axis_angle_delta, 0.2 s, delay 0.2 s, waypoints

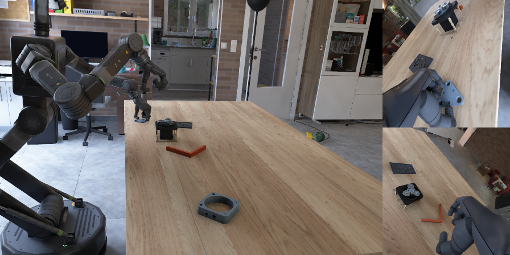R 489 -285 272, 0 0 -100, 94 34 0, 24, tips 16 19 106, 17 74 107, 7 44 74, -10 40 66, -21 39 60. L 469 206 -2, 0 0 -100, -71 71 0, 28, tips 16 -17 107, 16 -77 107, 6 -43 74, -10 -40 66, -21 -39 59. Base. Camera 368 -1547 536, 21 93 -31, 98 -20 5

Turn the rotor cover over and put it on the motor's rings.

right position: 0.1 0.0 0.0; gripper: 2.5; thumb: 0.0 0.0 0.1; index: 0.0 0.0 0.0; middle: 0.0 0.0 0.0; ring: 0.0 0.0 -0.1; little: 0.0 0.0 -0.1
left position: -2.7 -2.9 -0.1; rotation: -0.02 -0.01 1.00 3.8; gripper: 2.7; thumb: 0.0 0.0 0.0; index: -0.1 0.0 0.0; middle: 0.0 0.0 0.0; ring: 0.0 0.0 0.0; little: 0.0 0.0 0.0
base: 0.0 0.0 0.0
